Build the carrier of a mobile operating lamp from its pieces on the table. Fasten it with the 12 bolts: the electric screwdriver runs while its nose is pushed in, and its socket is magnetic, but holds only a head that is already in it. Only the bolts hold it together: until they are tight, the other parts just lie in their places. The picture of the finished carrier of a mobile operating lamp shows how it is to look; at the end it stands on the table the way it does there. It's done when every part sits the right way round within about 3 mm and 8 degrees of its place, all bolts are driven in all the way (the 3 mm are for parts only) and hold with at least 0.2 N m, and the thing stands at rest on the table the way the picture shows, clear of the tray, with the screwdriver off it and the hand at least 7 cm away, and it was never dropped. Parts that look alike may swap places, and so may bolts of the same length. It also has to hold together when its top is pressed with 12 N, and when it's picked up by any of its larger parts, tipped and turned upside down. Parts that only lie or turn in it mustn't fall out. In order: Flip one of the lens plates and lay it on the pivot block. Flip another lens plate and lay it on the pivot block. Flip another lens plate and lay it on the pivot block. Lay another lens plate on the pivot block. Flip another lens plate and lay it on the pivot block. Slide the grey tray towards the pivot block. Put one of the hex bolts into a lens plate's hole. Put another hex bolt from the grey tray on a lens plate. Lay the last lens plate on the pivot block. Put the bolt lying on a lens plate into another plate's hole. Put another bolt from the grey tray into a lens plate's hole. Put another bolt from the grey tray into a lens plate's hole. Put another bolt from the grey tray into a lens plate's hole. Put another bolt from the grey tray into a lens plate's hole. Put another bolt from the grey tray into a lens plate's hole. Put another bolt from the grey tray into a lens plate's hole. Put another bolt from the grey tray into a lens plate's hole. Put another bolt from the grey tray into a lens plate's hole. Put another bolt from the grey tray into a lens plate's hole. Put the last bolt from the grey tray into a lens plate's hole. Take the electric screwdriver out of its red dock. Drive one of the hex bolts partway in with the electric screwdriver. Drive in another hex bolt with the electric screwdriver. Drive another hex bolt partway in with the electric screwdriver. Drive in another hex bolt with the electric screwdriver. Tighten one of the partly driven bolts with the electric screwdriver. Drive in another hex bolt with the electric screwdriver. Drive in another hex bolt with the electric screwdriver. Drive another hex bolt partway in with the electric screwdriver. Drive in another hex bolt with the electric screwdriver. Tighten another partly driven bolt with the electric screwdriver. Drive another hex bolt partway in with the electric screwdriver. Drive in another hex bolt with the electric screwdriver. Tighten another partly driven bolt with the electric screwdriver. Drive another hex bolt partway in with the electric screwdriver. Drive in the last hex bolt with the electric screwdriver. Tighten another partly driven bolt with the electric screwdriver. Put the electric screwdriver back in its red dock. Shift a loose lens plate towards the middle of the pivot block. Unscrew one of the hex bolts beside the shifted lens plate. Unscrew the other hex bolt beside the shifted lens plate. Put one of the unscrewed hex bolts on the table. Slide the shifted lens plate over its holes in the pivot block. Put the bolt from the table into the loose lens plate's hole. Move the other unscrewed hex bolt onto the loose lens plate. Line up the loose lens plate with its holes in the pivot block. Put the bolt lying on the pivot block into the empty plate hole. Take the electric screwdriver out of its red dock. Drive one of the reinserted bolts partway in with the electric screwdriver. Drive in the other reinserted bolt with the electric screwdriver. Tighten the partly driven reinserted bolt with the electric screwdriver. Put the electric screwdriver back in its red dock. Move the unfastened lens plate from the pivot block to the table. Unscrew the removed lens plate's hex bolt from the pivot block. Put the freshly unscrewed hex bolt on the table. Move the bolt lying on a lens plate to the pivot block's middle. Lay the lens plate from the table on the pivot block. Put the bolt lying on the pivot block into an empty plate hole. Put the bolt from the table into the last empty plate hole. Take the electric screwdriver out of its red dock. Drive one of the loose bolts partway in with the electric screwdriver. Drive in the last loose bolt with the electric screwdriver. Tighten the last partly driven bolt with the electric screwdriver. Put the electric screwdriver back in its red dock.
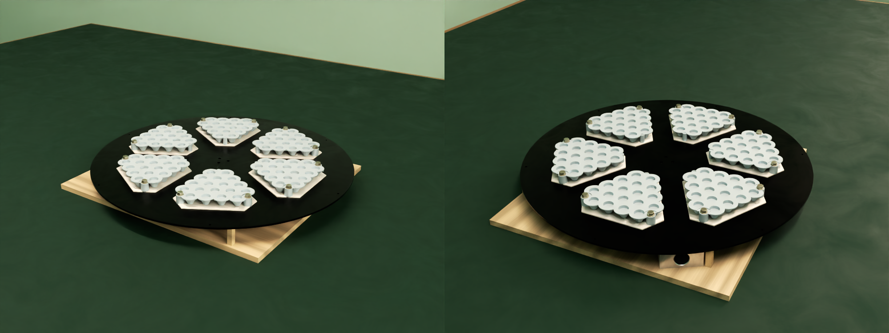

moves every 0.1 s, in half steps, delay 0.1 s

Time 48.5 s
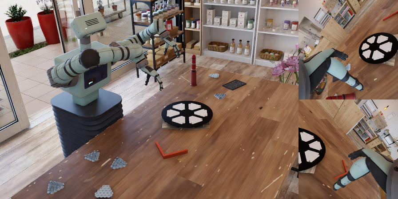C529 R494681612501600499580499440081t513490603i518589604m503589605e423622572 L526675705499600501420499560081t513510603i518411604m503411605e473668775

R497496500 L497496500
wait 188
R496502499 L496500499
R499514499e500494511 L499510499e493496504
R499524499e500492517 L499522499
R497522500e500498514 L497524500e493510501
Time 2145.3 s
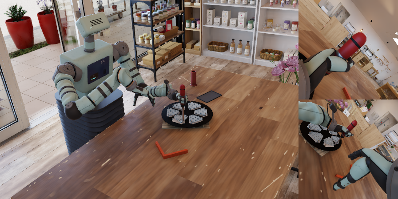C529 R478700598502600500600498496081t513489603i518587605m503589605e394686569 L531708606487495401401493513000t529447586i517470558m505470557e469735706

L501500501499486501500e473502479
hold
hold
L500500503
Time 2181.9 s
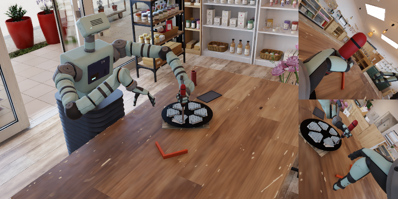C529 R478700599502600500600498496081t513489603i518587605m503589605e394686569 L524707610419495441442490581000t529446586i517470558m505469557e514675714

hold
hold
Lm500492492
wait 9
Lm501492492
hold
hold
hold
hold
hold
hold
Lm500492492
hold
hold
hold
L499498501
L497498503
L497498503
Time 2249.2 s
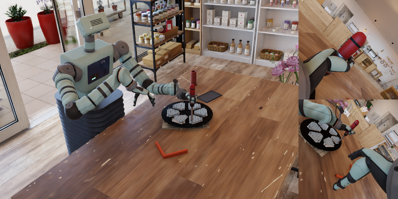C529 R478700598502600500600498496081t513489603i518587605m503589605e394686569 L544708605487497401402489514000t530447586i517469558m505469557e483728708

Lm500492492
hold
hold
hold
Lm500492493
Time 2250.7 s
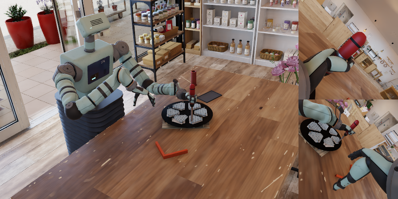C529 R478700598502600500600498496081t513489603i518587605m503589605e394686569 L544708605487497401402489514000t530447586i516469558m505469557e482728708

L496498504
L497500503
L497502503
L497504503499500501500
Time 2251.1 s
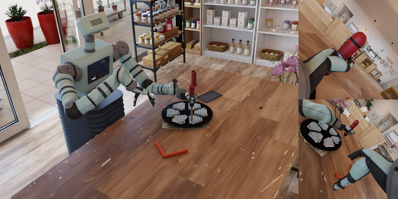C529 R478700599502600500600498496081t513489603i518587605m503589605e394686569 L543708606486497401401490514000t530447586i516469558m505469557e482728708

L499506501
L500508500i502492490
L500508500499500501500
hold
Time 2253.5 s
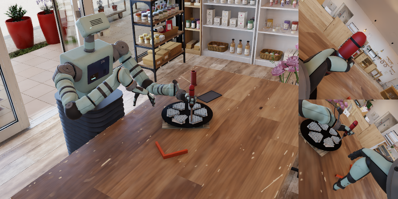C529 R478700598502600500600498496081t513489603i518587605m503589605e394687569 L543709606486497401402489514000t530447586i517469558m505469557e482728709

L496488501
L496484501
L494484503
L497484503
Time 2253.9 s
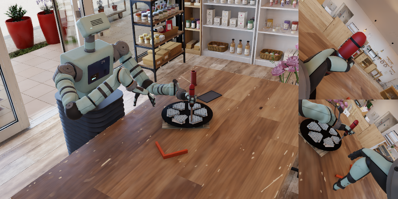C529 R478700598502600500600498496081t513489603i518587605m503589605e394686569 L543708606486496401402489514000t530447586i517469558m504469557e482728708

L500486503
L499486501
L499486501
L497488503
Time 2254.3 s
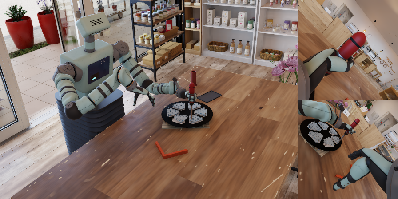C529 R478700598502600500600498495081t513489603i518587605m503589605e394686569 L543706606486496401402489514000t530447586i517469558m504469557e482728707

L497490503e511494503
hold
hold
hold
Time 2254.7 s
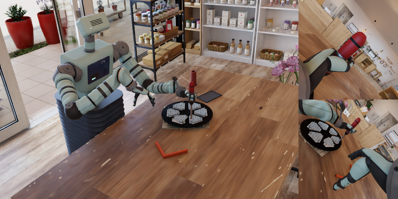C529 R478700598502600500600498496081t513489603i518587605m503589605e394686569 L543705606486496401402489514000t530447586i517469558m504469557e483727708

hold
hold
hold
hold
hold
hold
hold
hold
hold
hold
Lm500493492
hold
hold
hold
hold
hold
hold
Lm501492492
hold
hold
hold
hold
hold
hold
hold
hold
Lm500492492
hold
hold
hold
hold
hold
hold
hold
hold
hold
hold
hold
hold
hold
hold
hold
hold
hold
hold
Lm500492493
hold
hold
hold
hold
hold
hold
hold
hold
hold
hold
Lm500492492
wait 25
Lm501493492
hold
hold
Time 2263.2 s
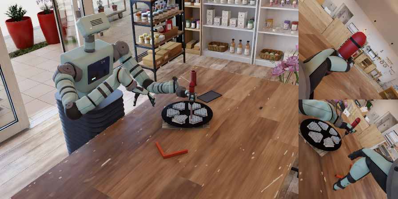C529 R478700598502600500600498496081t513489603i518587605m503589605e394686569 L543705606486496401402489514000t530447586i517469558m505469557e483727708

hold
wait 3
L504494504501498499500
L517494509501494499500m500492492
L534494515500490500500
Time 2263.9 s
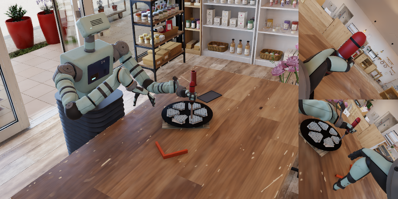C529 R478700598502600500600498496081t513489603i518587605m503589605e394686569 L545704607488497401401490512000t530447586i517469558m505469556e483727708

L552492519500486500500
L561492522501482499500
L556496523501482499500
L542496520500486500500
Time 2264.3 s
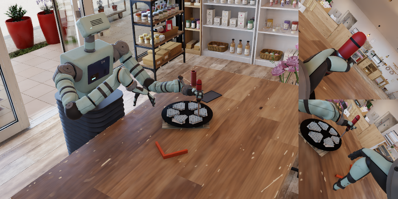C529 R478700598502600500600498495081t513489603i518587605m503589605e394686569 L558704611500496400400490500000t530447586i517469558m505469556e485725706

L523500512
L507502504503496500500
hold
L499494501500498500500
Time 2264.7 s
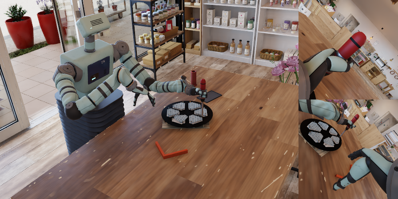C529 R478700598502600500600498496081t513489603i518587605m503589605e394686569 L562705612504497400401490497000t530447586i517469558m505469556e485724705

Lm500492492
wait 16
Lm500492493
hold
hold
hold
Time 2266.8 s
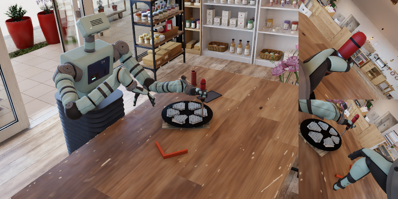C529 R478700598502600500600498496081t513489603i518587605m503589605e394686569 L562705612504496400401490496000t530447586i517469558m505469557e485724704

hold
hold
hold
hold
hold
hold
hold
hold
hold
Lm500492492
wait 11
Lm501492492
hold
hold
hold
hold
hold
hold
L497496503
L496498501
L496500501
L497502500
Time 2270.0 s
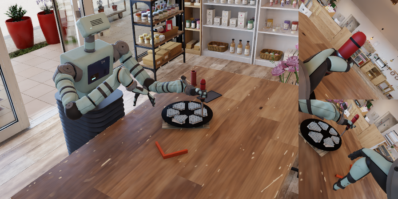C529 R478700598502600500600498495081t513489603i518587605m503589605e394686569 L561705612504496400401490496000t530447586i517469558m505469557e485724704

L497504500
L499506501
L497506503503500500500
L497504503m500492492
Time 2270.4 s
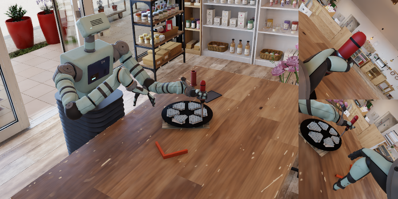C529 R478700598502600500600498496081t513489603i518587605m503589605e394686569 L561708612504497400401490496000t530447586i517469558m505469557e485725705

L497502503
L497500503
L497500503
L499502501
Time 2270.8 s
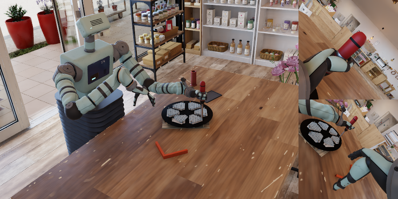C529 R478700598502600500600498495081t513489603i518587605m503589605e394686569 L561708612504497400401490496000t530447586i517469558m505469557e484725705

L499494501
hold
hold
hold
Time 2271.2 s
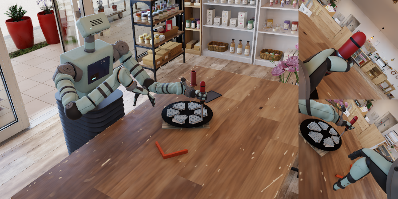C529 R478700598502600500600498495081t513489603i518587605m503589605e394687569 L561709612504497400401490496000t530447586i517469558m505469557e484725705

L497494503
hold
Lm500492492
hold
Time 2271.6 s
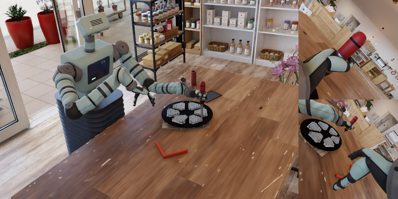C529 R478700598502600500600498496081t513489603i518587605m503589605e394686569 L561708612504497400401490496000t530447586i517469558m505469557e484725705

hold
hold
hold
hold
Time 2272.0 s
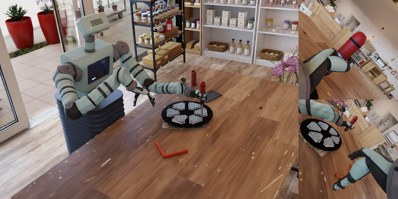C529 R478700598502600500600498496081t513489603i518587605m503589605e394686569 L561708612504497400401490496000t530447586i517469558m505469557e484725705

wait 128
Lm500492493
hold
hold
hold
Li501492489
hold
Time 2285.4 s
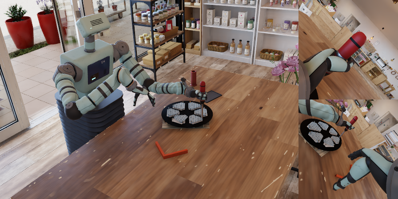C529 R478700598502600500600498496081t513489603i518587605m503589605e394686569 L561708612504497400401490496000t530447586i517469558m504469557e484725705

hold
hold
Lm501492492
hold
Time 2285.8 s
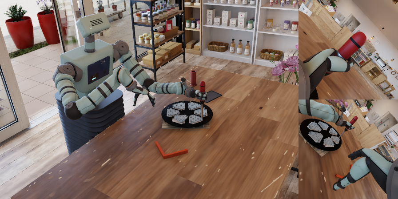C529 R478700598502600500600498495081t513489603i518587605m503589605e394686569 L561708612504497400401490496000t530447586i516469558m504469557e484725705

hold
hold
hold
hold
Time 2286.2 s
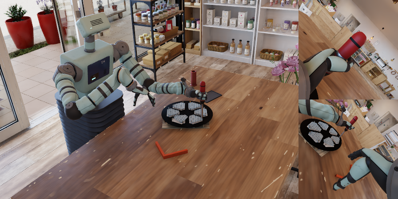C529 R478700598502600500600498496081t513489603i518587605m503589605e394686569 L561708612504497400401490496000t530447586i516469558m505469557e484725705

hold
Lm500492492
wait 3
Li502492490
hold
hold
L497496503i501492490
L497498503500500500500
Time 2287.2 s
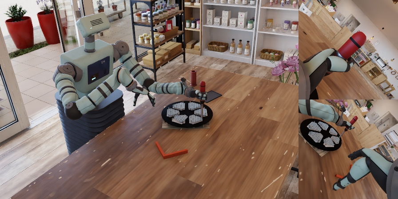C529 R478700598502600500600498496081t513489603i518587605m503589605e394686569 L561708612504497400401490496000t530447586i517469558m505469557e484725705

L497502503m500492492
L497504503
L499506501499500501500
L499508501
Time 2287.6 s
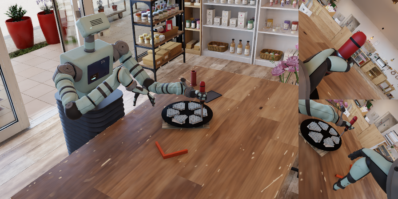C529 R478700599502600500600498495081t513489603i518587605m503589605e394686569 L561709612504497400401490496000t530447586i517469558m505469557e484725705

hold
L500504500
hold
L499502501
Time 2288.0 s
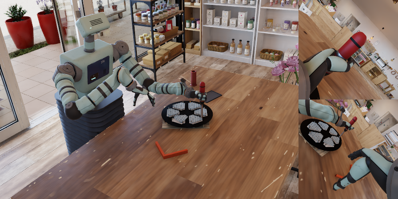C529 R478700599502600500600498495081t513489603i518587605m503589605e394687569 L561710612504497400401490496000t530447586i517469558m505469556e484725705

hold
hold
hold
hold
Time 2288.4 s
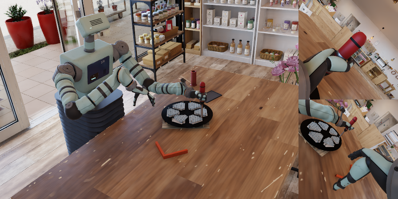C529 R478700599502600500600498496081t513489603i518587605m503589605e394687569 L561710612504497400401490496000t530447586i517469558m505469556e484725705

hold
L499504501
hold
hold
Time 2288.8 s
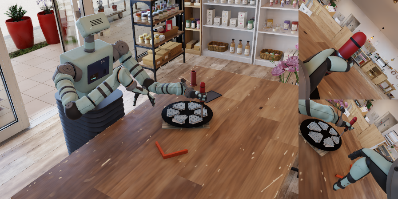C529 R478700599502600500600498496081t513489603i518587605m503589605e394687569 L561710612504497400401490496000t530447586i517469558m505469556e484725705

hold
L500504503
hold
hold
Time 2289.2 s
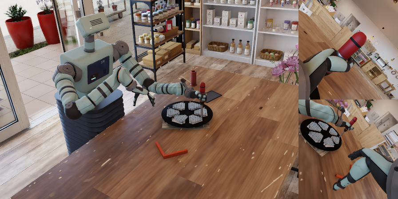C529 R478700599502600500600498495081t513489603i518587605m503589605e394687569 L561710612504497400401490496000t530447586i517469558m505469556e484725705

L499506501
hold
hold
L497504503m500492493
